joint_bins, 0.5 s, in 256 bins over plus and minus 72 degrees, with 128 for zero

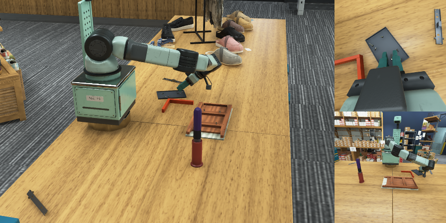R joints -10 101 74 70 -47 79 -105, 258 380 42, -74 7 -67, 9 100 0, 16. Camera 688 -1697 901, -21 88 -43, 97 23 -1

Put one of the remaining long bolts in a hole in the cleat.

128 129 128 128 128 128 128 30
